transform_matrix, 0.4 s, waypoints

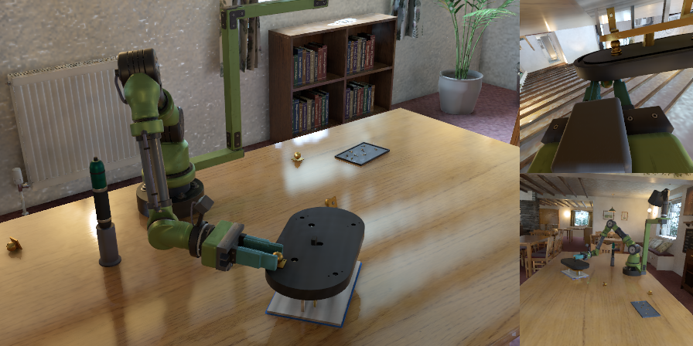R 503 -50 117, 80 60 -9, -60 80 0, 27. Camera 1268 -612 718, -74 52 -42, 58 81 -2
matrix: -0.071 -0.599 0.797 0.503 -0.058 0.801 0.596 -0.050 -0.996 -0.005 -0.092 0.117; gripper: 0.027

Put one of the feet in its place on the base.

matrix: -0.073 -0.597 0.799 0.503 -0.060 0.802 0.594 -0.050 -0.996 -0.005 -0.094 0.115; gripper: 0.042
